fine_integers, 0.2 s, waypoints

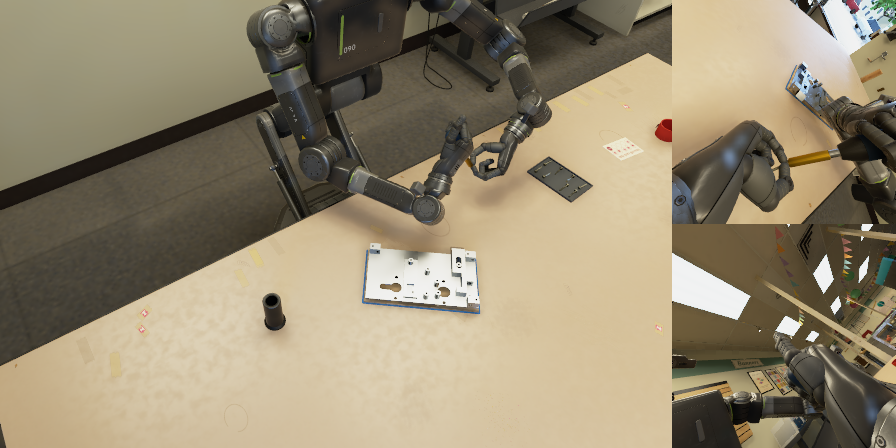R 374 41 247, -87 32 38, 49 69 53, 0, tips 67 94 79, 21 46 84, 5 41 80, -12 37 76, -29 47 77. L 419 114 85, -47 -83 -30, -81 27 51, 0, tips 17 -38 107, 19 -52 108, 6 -44 69, -10 -41 62, -21 -40 56. Base. Camera 1072 -720 1057, -54 35 -77, 54 84 0
37363,4129,24747,1617,-12119,-8471,0,6738,9422,7883,2139,4648,8360,478,4075,7987,-1154,3677,7588,-2873,4676,7725,41914,11352,8501,13721,-13032,3345,0,1711,-3785,10654,1903,-5207,10794,635,-4423,6865,-1018,-4107,6161,-2120,-4043,5569,0,0,0

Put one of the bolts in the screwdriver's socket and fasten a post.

37309,4141,24822,1692,-12129,-8490,0,6434,9562,8000,2145,4590,7893,556,4143,7455,-1156,3717,7134,-2876,4613,7544,41796,11436,8538,13036,-13104,2246,0,1763,-3922,10616,1925,-4918,10616,629,-4423,6874,-1027,-4110,6151,-2074,-4042,5585,3,0,1
